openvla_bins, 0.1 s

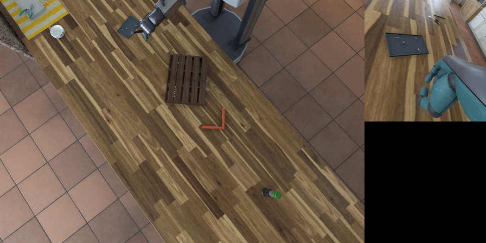R -230 -533 1518, -6 39 92, -15 -91 38, 0, tips 18 35 104, 18 61 104, 7 36 87, -9 31 78, -18 32 70. Base. Camera 1434, -2 -21 -98

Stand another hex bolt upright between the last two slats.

115 120 133 128 131 148 0 128 128 128 128 128 128 128 128 128 128 128 128 128 128 128 128 128 128
